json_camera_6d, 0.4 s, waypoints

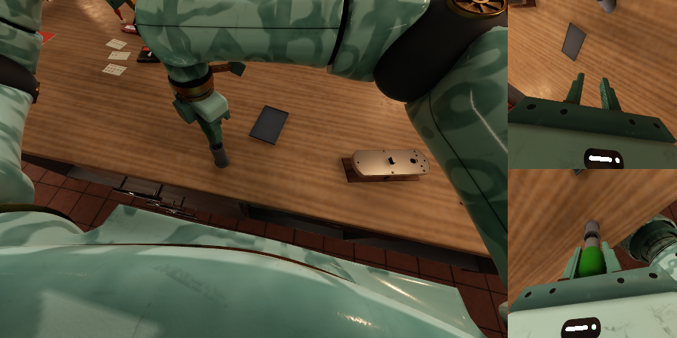R -101 -88 405, 0 42 91, 72 63 -29, 35. L -182 -298 368, 43 42 80, -90 8 44, 30. Base. Camera 485, 0 -41 -91
{"right": {"position": [-0.101, -0.088, 0.405], "rotation": [0.690, -0.656, 0.306, 0.724, 0.626, -0.290], "gripper": 0.035}, "left": {"position": [-0.182, -0.298, 0.368], "rotation": [-0.121, 0.903, -0.412, -0.897, 0.078, 0.435], "gripper": 0.030}, "base": [0.000, 0.000, 0.000]}

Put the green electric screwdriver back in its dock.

{"right": {"position": [-0.101, -0.087, 0.406], "rotation": [0.689, -0.657, 0.306, 0.725, 0.625, -0.289], "gripper": 0.025}, "left": {"position": [-0.182, -0.298, 0.368], "rotation": [-0.121, 0.903, -0.411, -0.897, 0.078, 0.435], "gripper": 0.030}, "base": [0.000, 0.000, 0.000]}
